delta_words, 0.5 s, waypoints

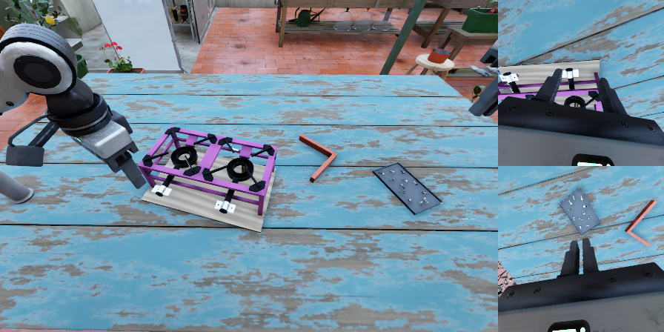R 431 214 320, 1 100 -1, -100 1 0, 8. L -236 308 241, 1 100 0, -84 1 55, 60. Base. Head 0 50. Camera 466, 0 77 64, 100 0 0

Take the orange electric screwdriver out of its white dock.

R right 0 tipaway 0 open 1 L left 118 up 30 away 16 cw 11 B500500500
